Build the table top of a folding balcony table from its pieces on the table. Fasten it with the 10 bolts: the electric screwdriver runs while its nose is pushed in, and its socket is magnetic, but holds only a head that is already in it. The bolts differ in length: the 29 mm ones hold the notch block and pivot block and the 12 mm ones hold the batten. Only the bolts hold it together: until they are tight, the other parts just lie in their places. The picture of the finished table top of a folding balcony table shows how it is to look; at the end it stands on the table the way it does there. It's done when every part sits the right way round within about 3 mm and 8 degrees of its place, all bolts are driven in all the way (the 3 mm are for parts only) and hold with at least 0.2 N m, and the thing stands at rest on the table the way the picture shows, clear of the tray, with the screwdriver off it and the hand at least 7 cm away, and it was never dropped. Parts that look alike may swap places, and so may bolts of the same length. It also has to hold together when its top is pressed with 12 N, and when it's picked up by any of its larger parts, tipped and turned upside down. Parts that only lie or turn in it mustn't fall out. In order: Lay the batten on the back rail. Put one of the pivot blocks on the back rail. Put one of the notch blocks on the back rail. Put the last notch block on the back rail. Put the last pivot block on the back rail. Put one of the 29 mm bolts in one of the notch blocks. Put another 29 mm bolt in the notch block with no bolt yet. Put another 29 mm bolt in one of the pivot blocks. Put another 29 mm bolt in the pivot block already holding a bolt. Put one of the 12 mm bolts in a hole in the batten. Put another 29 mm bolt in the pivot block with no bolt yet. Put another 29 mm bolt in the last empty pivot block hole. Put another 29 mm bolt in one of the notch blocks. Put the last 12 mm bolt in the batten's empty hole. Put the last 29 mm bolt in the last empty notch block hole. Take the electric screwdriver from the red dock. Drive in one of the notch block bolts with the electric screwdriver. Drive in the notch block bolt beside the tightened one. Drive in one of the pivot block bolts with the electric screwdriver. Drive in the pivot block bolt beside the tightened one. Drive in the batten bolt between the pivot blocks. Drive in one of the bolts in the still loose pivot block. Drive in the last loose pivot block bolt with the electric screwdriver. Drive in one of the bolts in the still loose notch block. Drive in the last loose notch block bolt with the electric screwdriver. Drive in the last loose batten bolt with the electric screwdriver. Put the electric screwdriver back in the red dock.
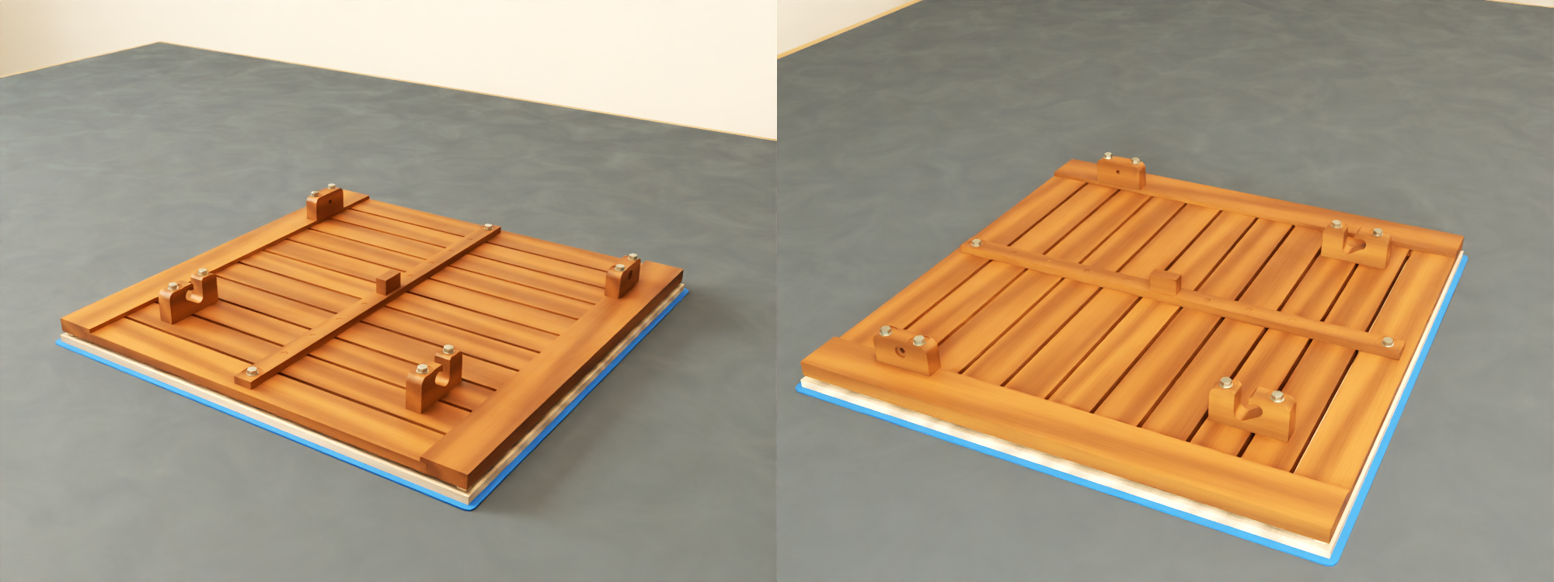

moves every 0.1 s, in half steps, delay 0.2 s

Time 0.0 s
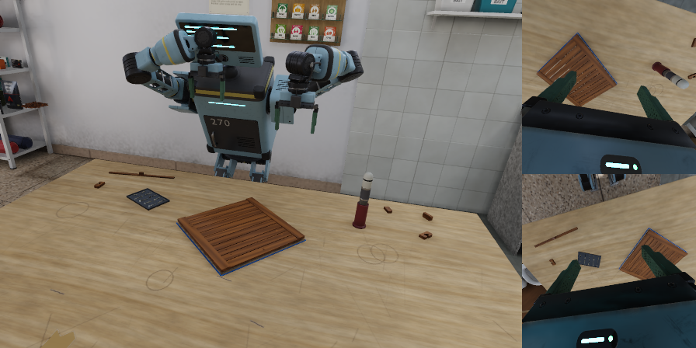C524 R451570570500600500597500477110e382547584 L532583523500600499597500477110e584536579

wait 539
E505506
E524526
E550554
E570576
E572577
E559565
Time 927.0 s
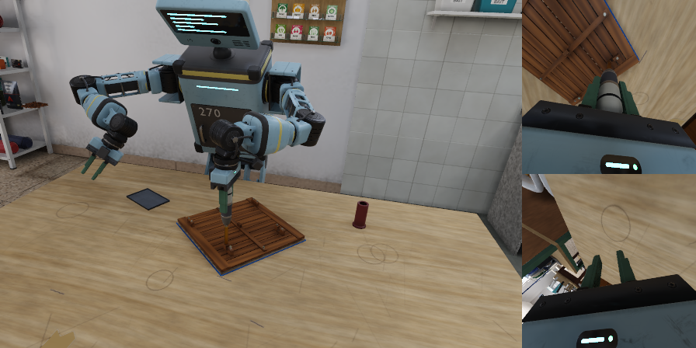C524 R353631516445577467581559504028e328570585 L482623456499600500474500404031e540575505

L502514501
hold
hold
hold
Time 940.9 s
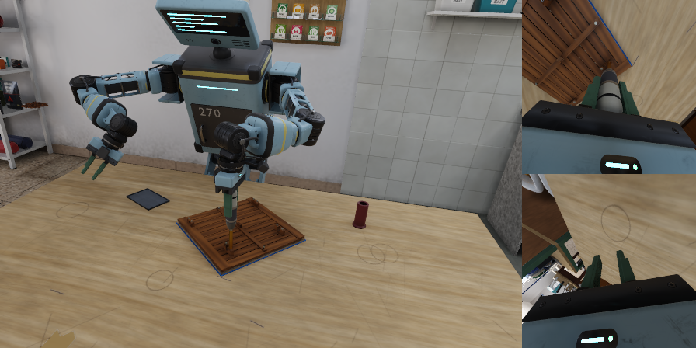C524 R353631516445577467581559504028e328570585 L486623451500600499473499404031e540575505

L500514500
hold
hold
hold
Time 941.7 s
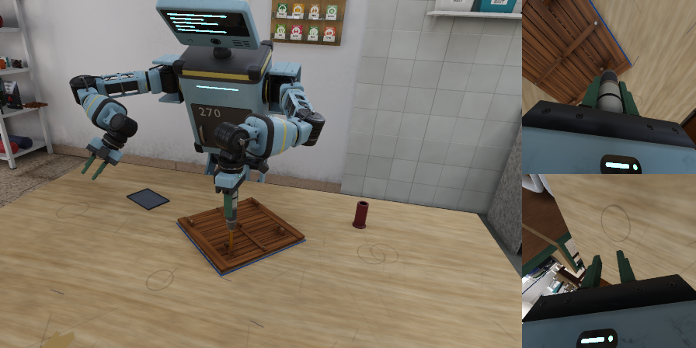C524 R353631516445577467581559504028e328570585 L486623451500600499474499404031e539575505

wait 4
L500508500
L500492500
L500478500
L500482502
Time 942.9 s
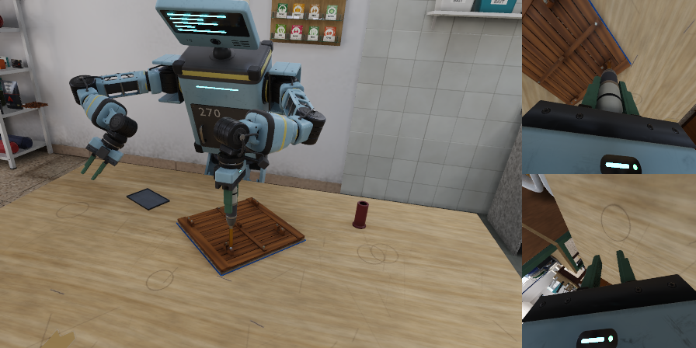C524 R353631516445577467581559504028e328570585 L486620451500600499473499404031e540574505

L502496500
L507486502
L522482507
L553490516
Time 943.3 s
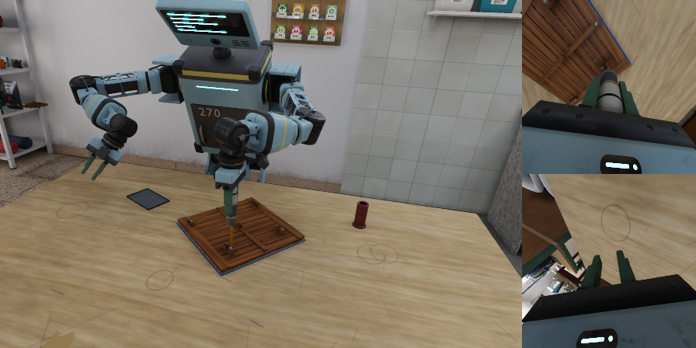C524 R353631516445577467581559504028e328570585 L486620451500600500473499404031e540573505

L578500524
L587500526
L579502526
L561510520
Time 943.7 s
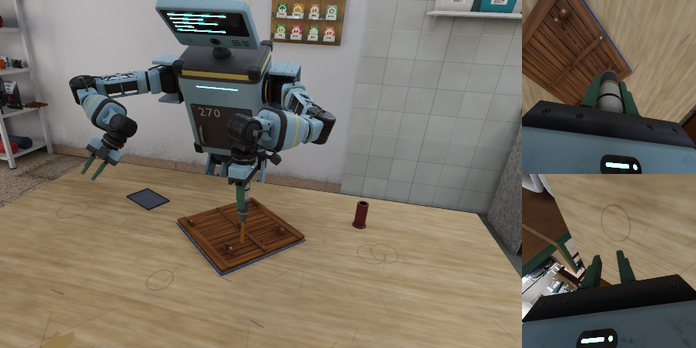C524 R353631516445577467581559505028e328570585 L496618454500600499473499404031e551574507

L538516513
L517518504
L504514501
L500508500
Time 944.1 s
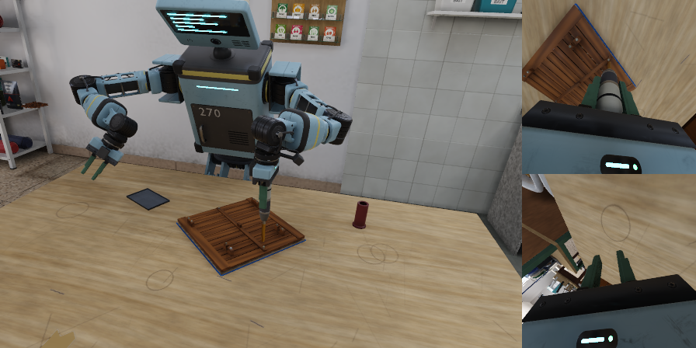C524 R353631516445577467581559504028e328570585 L510621458500600499473499404031e564576513

hold
hold
hold
hold
hold
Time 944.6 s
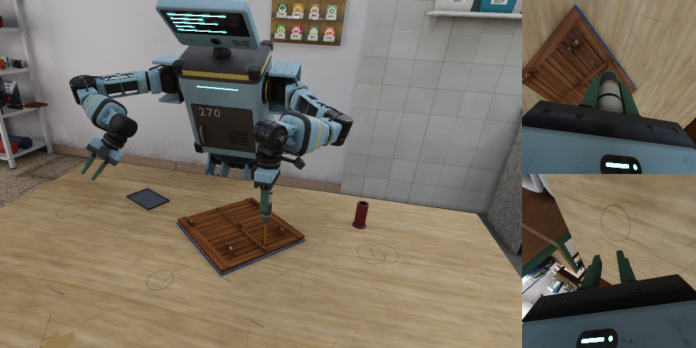C524 R353631516445577467581559504028e328570585 L510622458500600499473499404031e563576513

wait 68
L500502500
L498506499
L498508499
L500506498
L500506498
L500506500
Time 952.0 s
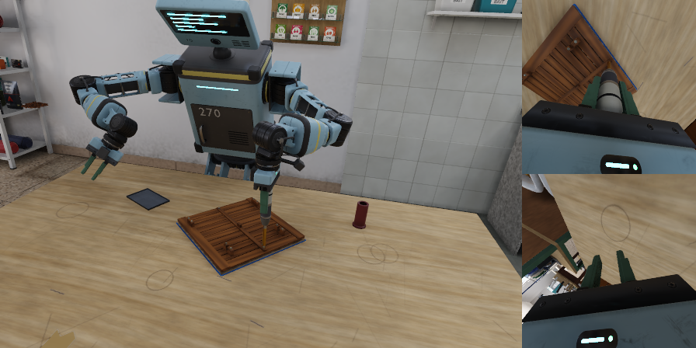C524 R353631516445577467581559504028e328570585 L510624458500600500473500404031e563577513

hold
L500498500
hold
hold
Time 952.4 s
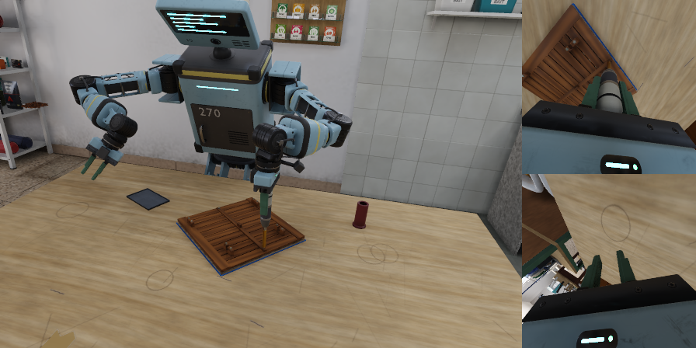C524 R353631516445577467581559504028e328570585 L510625458500600499473499404031e563578513

hold
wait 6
L500496500
L500494500
L500494500
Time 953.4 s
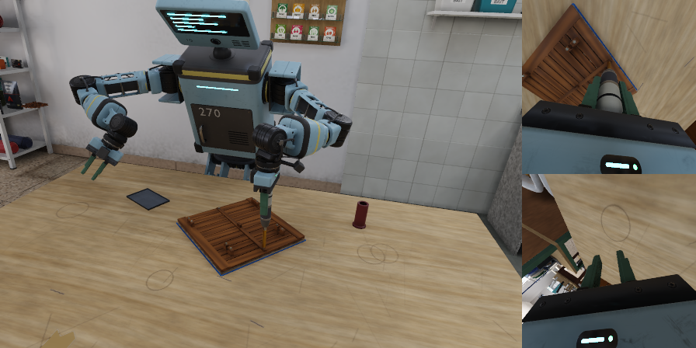C524 R353631516445577467581559504028e328570585 L510625458500600499473499404031e563578513

L502496501
hold
L500500502
hold
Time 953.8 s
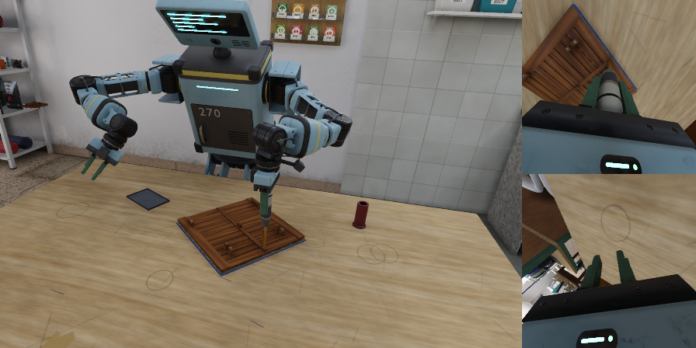C524 R353631516445577467581559504028e328570585 L510624458500600499473499404031e563577513

L500502502
L500502502
L500504502
hold
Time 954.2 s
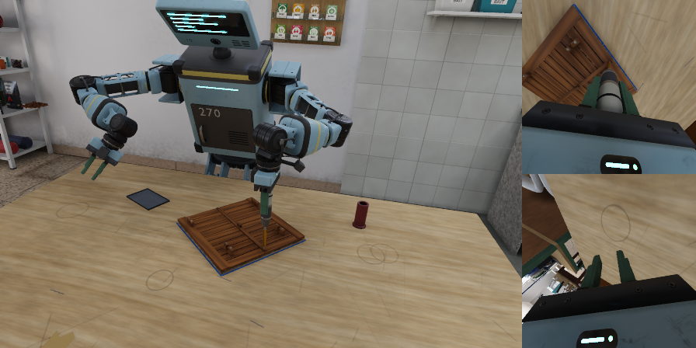C524 R353631516445577467581559504028e328570585 L510625458500600499473499404031e563578513

hold
L500498500
hold
hold
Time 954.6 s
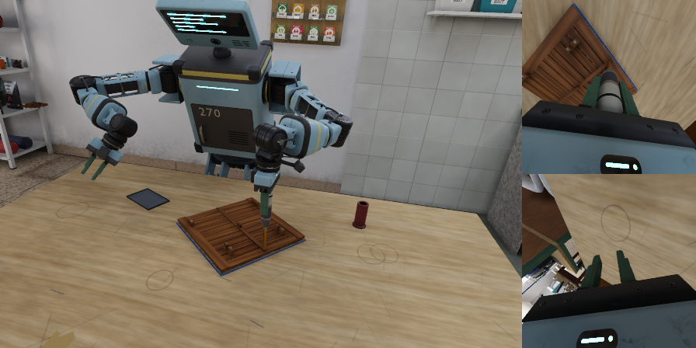C524 R353631516445577467581559504028e328570585 L510625458500600499473499404031e564578513

hold
hold
hold
hold
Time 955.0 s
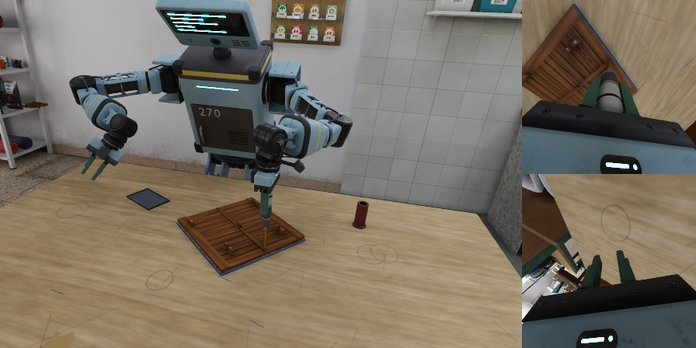C524 R353631516445577467581559505028e328570585 L510625458500600499473499404031e563578513

hold
hold
L500500500
L500504502
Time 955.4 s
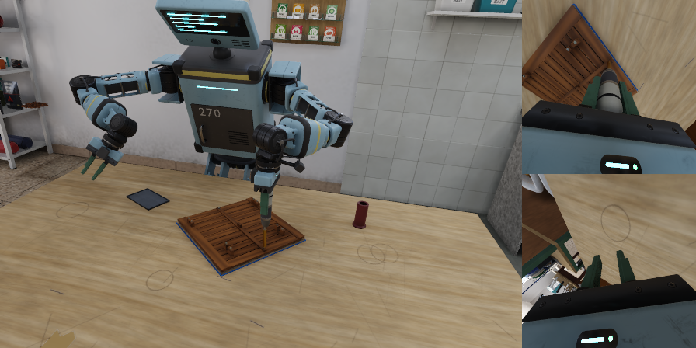C524 R353631516445577467581559504028e328570585 L510625458500600499473499404031e563578513

L500510502
L500514502
hold
L502510500
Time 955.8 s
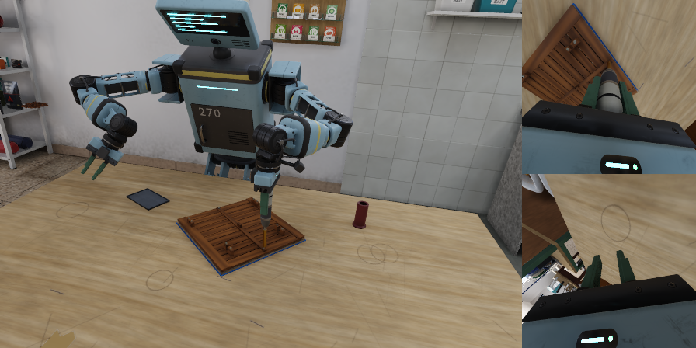C524 R353631516445577467581559504028e328570585 L510625458500600499473499404031e564578513

L500508500
L500510500
hold
L500510502
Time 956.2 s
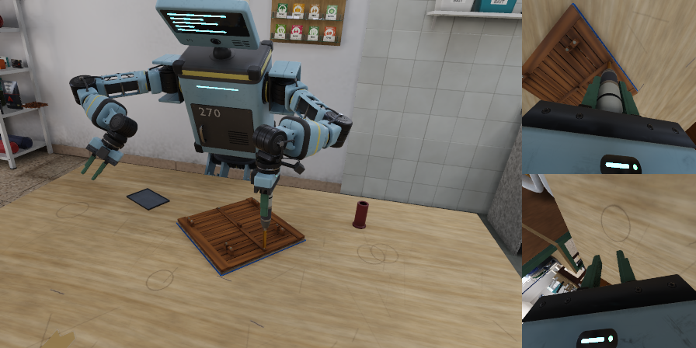C524 R353631516445577467581559504028e328570585 L510626458500600499473499404031e563578513

L500512502
hold
hold
hold
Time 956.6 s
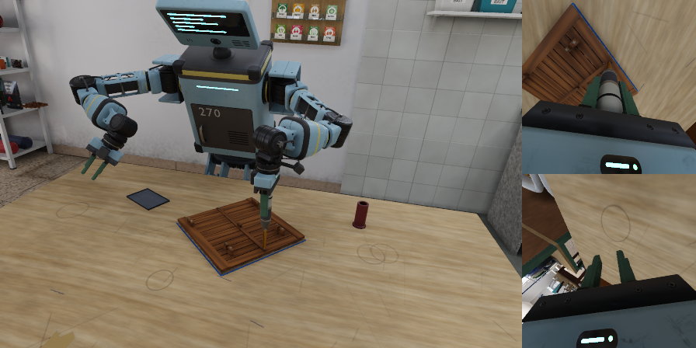C524 R353631516445577467581559504028e328570585 L510626458500600499473499404031e563578513

L500512500
hold
hold
L500512502
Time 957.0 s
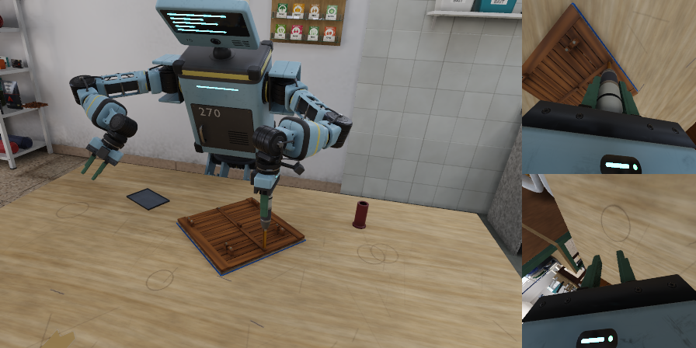C524 R353631516445577467581559504028e328570585 L510627458500600499473499404031e563579513

hold
hold
hold
L502512500
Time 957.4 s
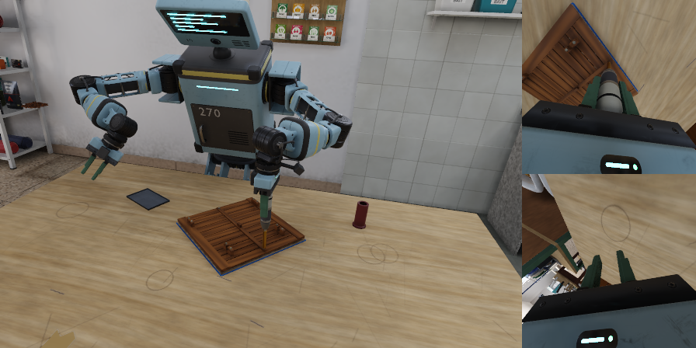C524 R353631516445577467581559504028e328570585 L510627458500600499473499404031e563579513

hold
hold
L500512502
hold
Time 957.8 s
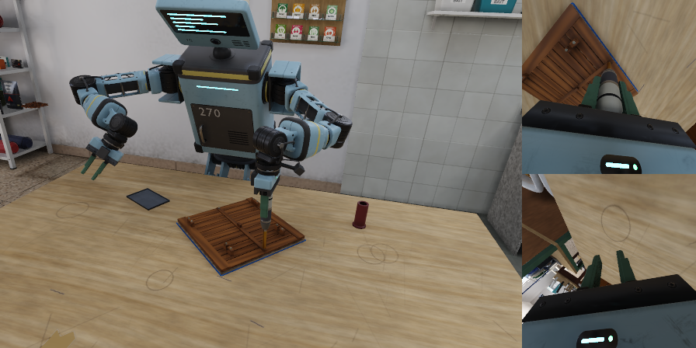C524 R353631516445577467581559504028e328570585 L510627458500600499473499404031e563579513

hold
L500512500
hold
L500514500
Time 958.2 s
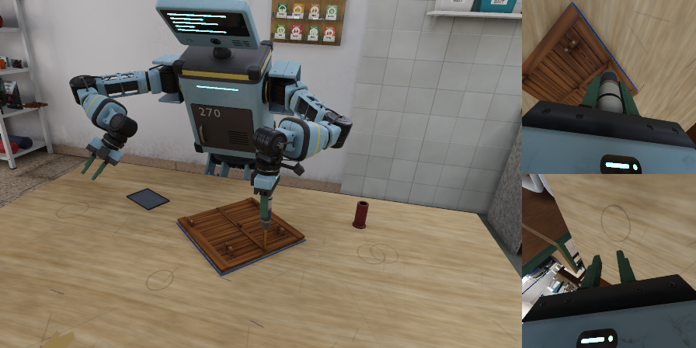C524 R353631516445577467581559504028e328570585 L510627458500600499473499404031e564579513

hold
L500512502
hold
hold
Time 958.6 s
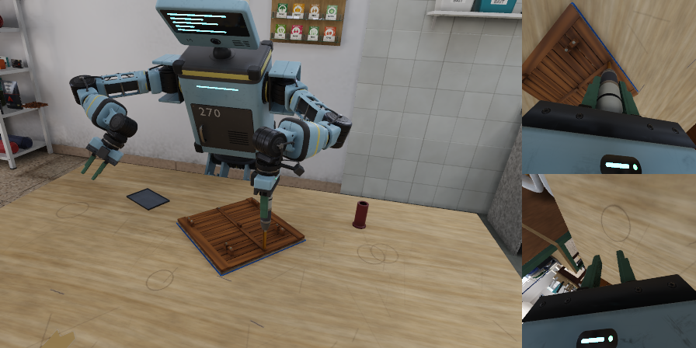C524 R353631516445577467581559504028e328570585 L510627458500600499473499404031e563579513

L502512500
hold
hold
L500512502
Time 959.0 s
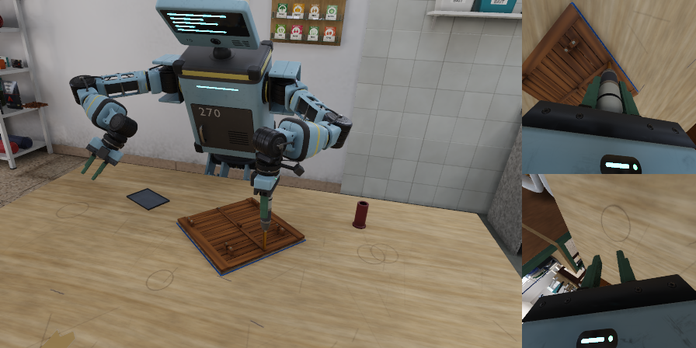C524 R353631516445577467581559504028e328570585 L510628458500600499473499404031e563579513

hold
hold
hold
hold
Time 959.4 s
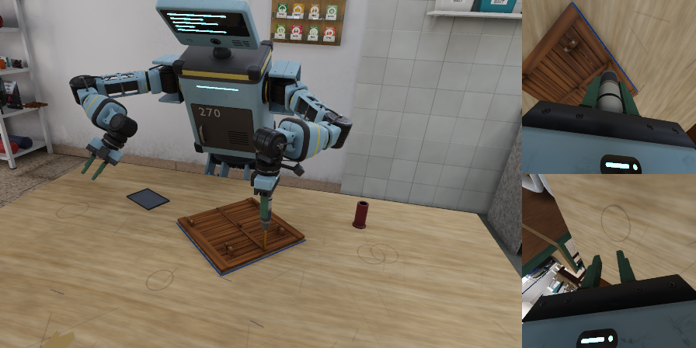C524 R353631516445577467581559504028e328570585 L510628458500600499473499404031e563579513

hold
Le463598515
hold
hold
L504514501
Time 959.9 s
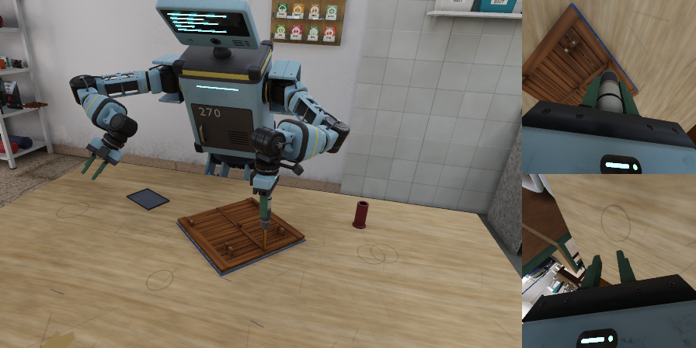C524 R353631516445577467581559504028e328570585 L510627458501600499472499404031e559589514

L502504500
L502486500502500500500
L500478500
L500484502
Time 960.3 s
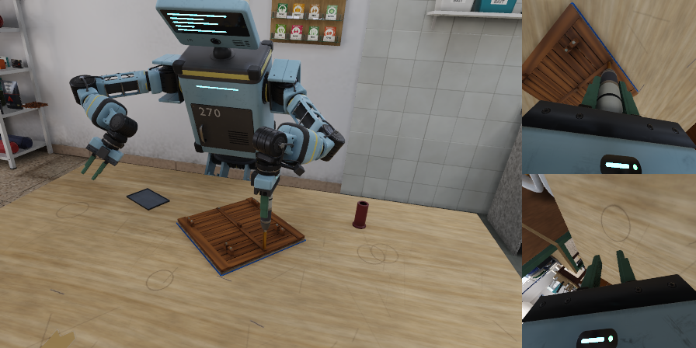C524 R353631516445577467581559504028e328570585 L510626458500600499473499404031e559590515

L500490502
hold
hold
hold
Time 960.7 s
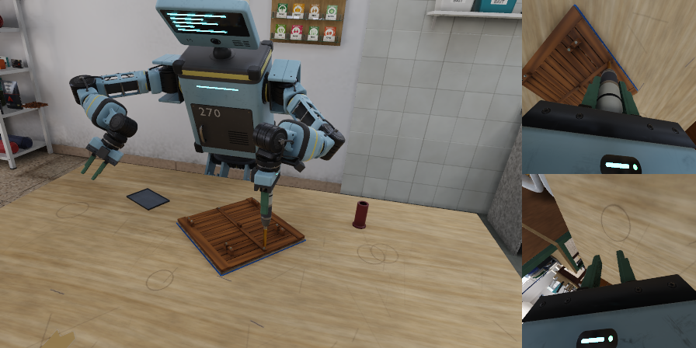C524 R353631516445577467581559504028e328570585 L510624459500600500473500404031e559589514

hold
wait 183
L498490500
L498478499e504478493
L509464504e521460495
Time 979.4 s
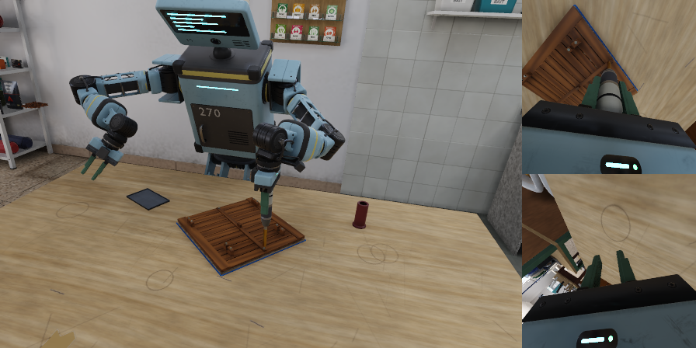C524 R353631516445577467581559505028e328570585 L510624458500600500473500404031e559589514

L530452513e542452504
L554456528e563452520
L574472539
L583484545
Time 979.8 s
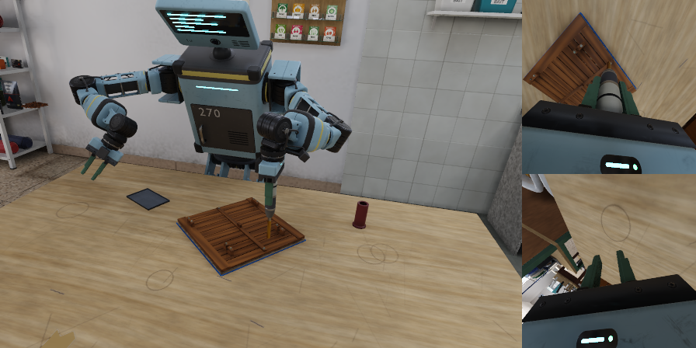C524 R353631516445577467581559505028e328570585 L514616460500600499473499404031e563582514

L586492549
L588488546
L590484546
L589484544
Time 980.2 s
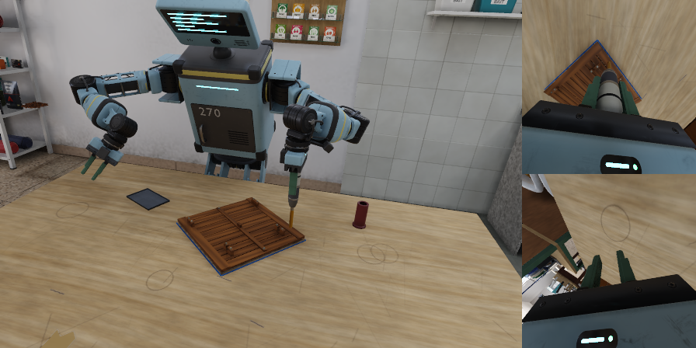C524 R353631516445577467581559505028e328570585 L535613471500600499473499404031e584577527

L585484545
L585484545
L585486545
L588486546
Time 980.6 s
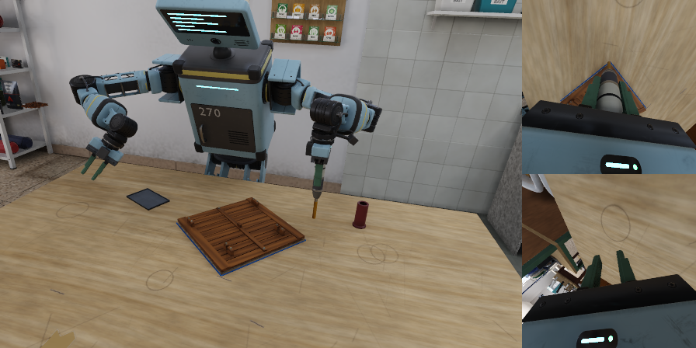C524 R353631516445577467581559505028e328570585 L552610480500600500473500404031e595572538

L588484546
L588484546
L586486547
L586488547
